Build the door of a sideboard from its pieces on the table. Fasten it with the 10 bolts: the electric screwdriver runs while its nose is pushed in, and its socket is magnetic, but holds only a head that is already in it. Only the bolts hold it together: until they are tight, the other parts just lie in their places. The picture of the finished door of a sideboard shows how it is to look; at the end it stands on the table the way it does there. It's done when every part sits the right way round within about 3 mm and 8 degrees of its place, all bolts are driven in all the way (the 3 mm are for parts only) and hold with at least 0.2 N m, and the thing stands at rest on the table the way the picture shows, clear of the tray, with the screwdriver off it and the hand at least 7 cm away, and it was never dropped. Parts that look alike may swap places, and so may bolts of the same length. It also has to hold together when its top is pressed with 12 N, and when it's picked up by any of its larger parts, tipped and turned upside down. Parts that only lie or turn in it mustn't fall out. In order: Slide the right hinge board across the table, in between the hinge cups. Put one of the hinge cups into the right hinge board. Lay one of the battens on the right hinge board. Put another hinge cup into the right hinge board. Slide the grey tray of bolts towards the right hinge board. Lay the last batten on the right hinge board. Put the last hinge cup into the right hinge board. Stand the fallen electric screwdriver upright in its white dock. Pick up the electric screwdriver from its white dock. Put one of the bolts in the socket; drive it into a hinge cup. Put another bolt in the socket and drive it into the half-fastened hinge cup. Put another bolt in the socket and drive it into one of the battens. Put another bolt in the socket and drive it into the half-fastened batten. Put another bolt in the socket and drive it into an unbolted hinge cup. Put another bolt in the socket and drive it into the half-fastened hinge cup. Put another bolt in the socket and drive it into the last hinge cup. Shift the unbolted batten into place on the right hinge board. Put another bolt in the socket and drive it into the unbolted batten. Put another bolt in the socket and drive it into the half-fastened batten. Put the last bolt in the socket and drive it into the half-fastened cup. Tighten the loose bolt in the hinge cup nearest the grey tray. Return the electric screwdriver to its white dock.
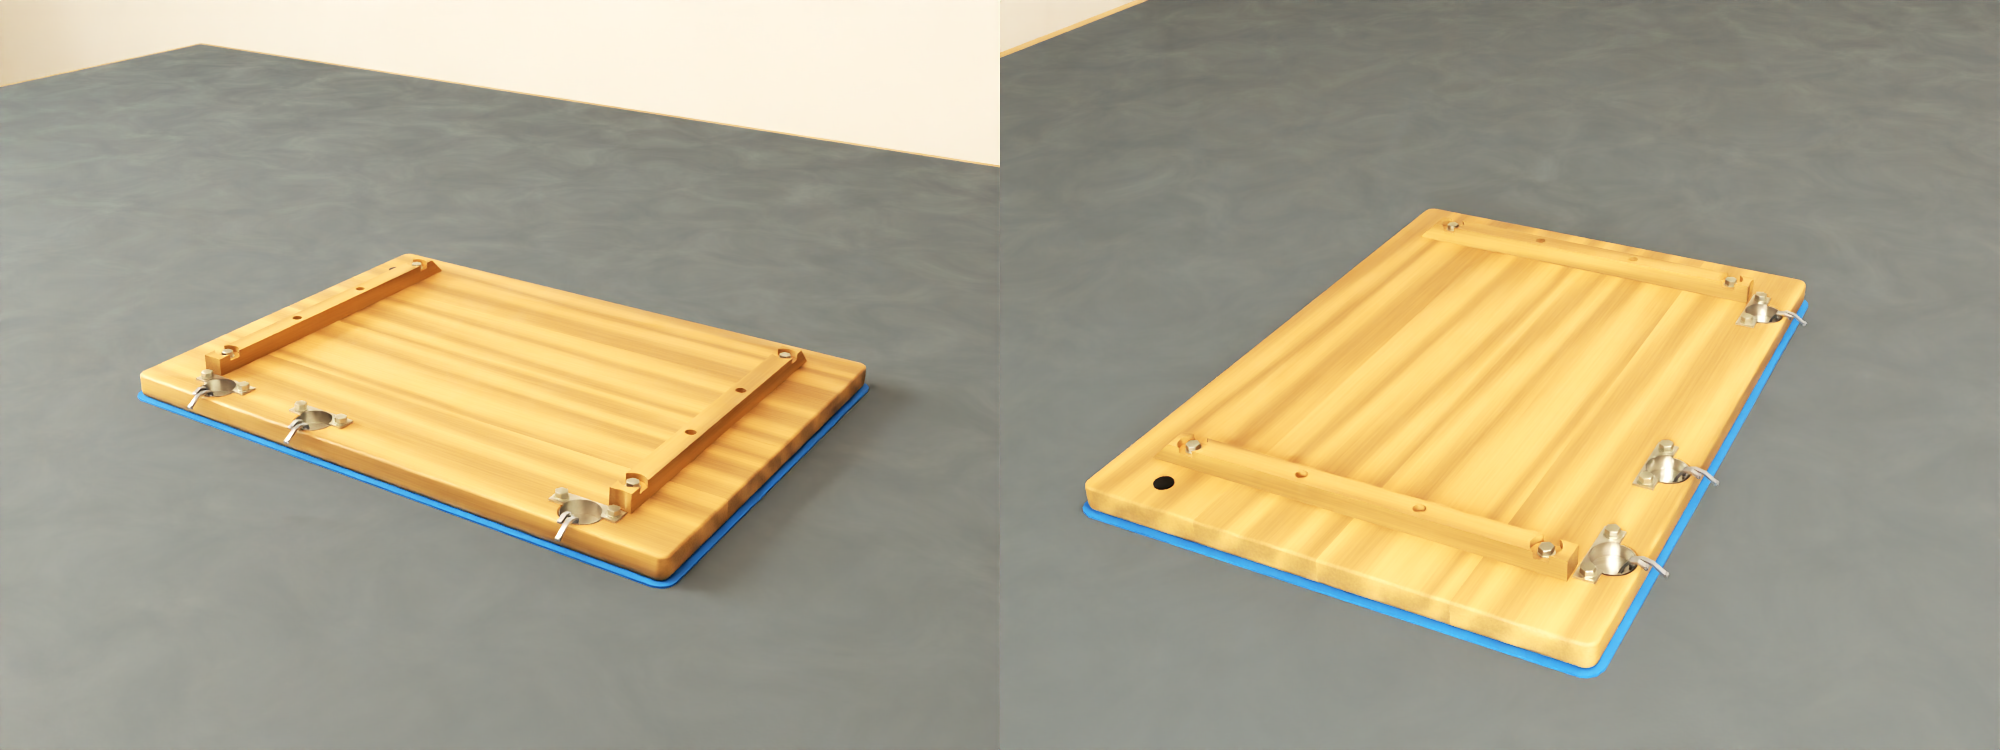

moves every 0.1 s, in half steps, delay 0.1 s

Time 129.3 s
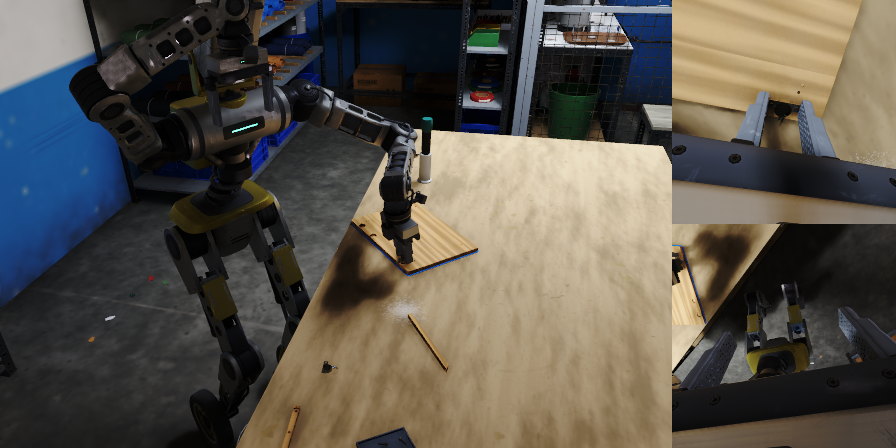C531 R454604531500600500423500436110e393582510 L541719569515599508546500411032e543663636

L501502498500472500500
L500502500500470500500
L499502502500468500500
L497502503500468500500
L497502503500478500500
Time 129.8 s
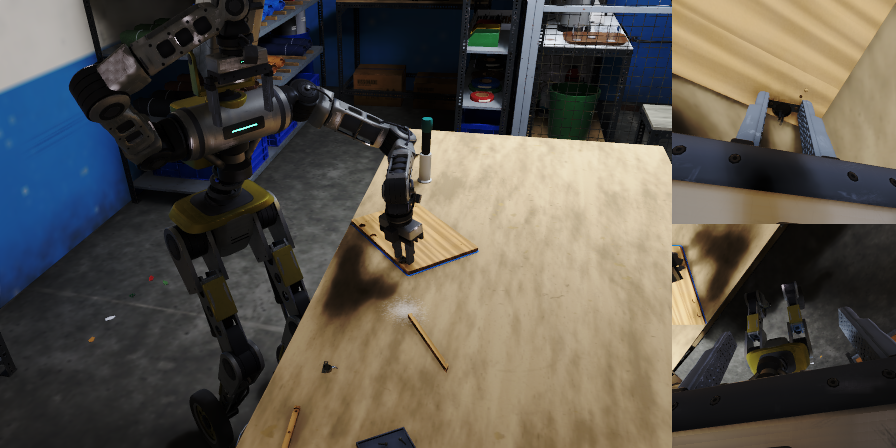C531 R454604531500600500423500436110e393582510 L541720569512599511567500426032e542665635

L496502502500504500500e502494501
L497502500499524502500
L498502499499532502500
L498502499500532503500
L498502499499532504500
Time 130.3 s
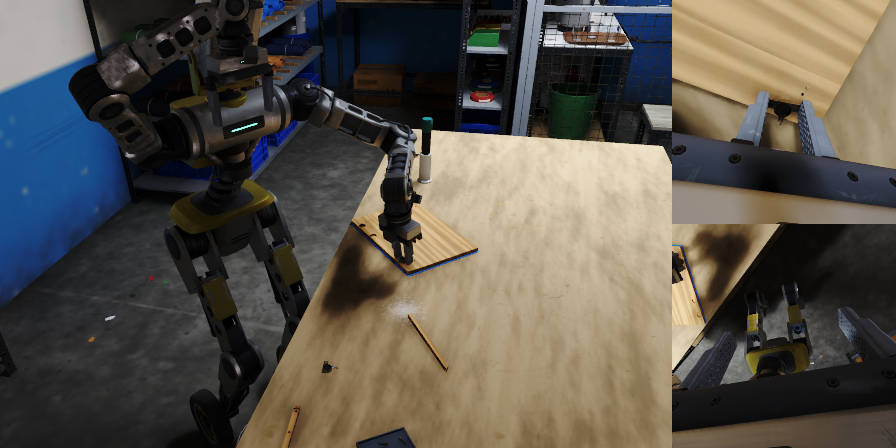C531 R454604531500600500423500436110e393582510 L541720569513599509555500417032e543664636

L498502499499532504500
L498502499499532504500
L498500499498532506500
L500500500498534506500
L500500500499534507500
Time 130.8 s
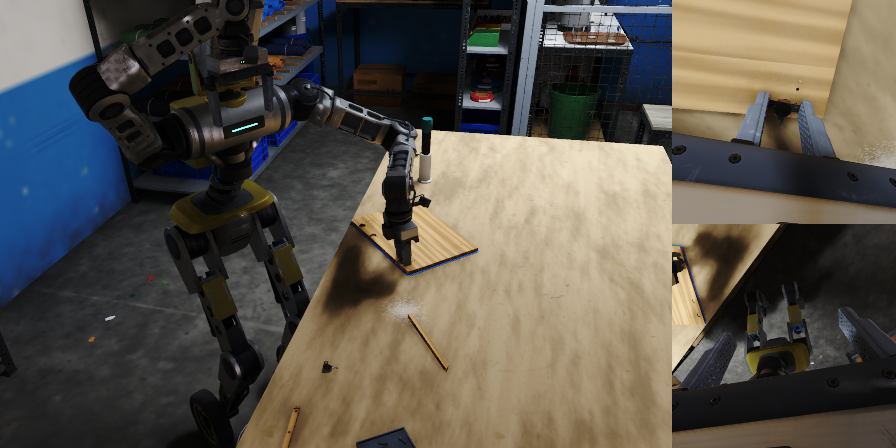C531 R454604531500600500423500436110e393582510 L541720569511599503527500404032e544662639

L500500500499532507500
L500500500500522506500
L500500503500496506500
L500500503499476507500
L500502503499468507500
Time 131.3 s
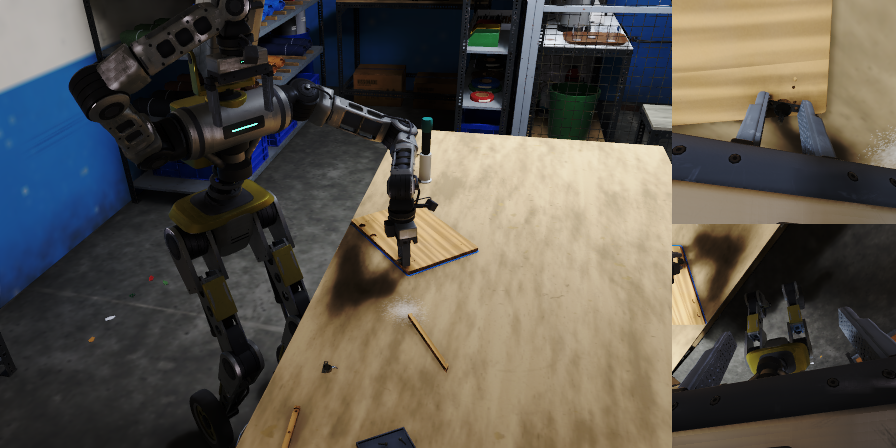C531 R454604531500600500423500436110e393582510 L541720569504600501520500402032e544662640

L500502503499468507500
L500502503498468506500
L500502503499472504500
L500502503500486503500
hold
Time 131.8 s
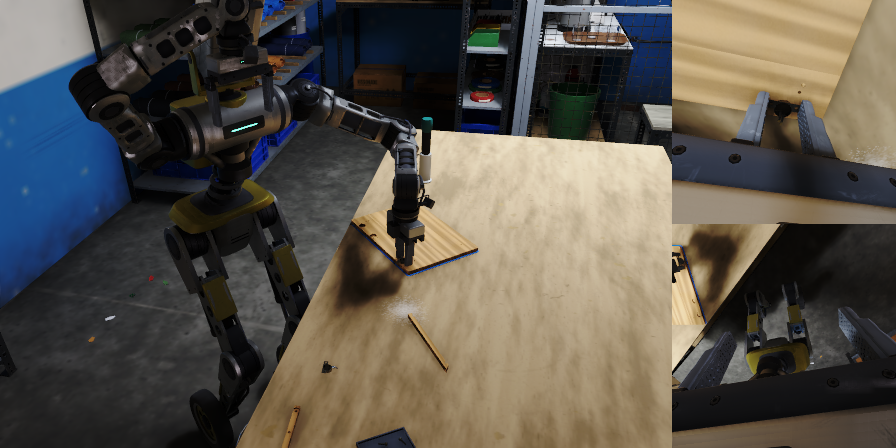C531 R454604531500600500423500436110e393582510 L541721569499600500544500410032e543662641

hold
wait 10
L502500501501500498515
L502500501501500498511
hold
L498496499
